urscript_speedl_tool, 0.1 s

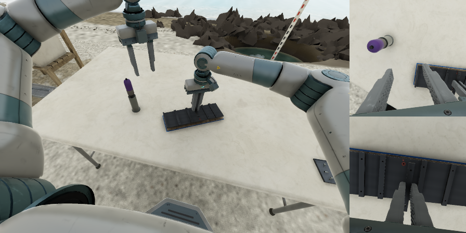R 106 499 473, -3 100 0, -97 -3 -24, 11. L -127 311 515, 0 100 0, 86 0 51, 60. Base. Head 14 50. Camera 1328, 0 77 64, 100 0 0

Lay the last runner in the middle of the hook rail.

speedl(in_tool([0.007, -0.007, 0.044, 0.00, 0.00, 0.00]), a=5) # right
rq_move(255) # right
speedl(in_tool([0.105, -0.095, 0.000, -0.03, -0.02, -1.21]), a=5) # left
rq_move(128) # left
set_base([0.000, 0.000, 0.00])
set_head([0.00, 0.00])
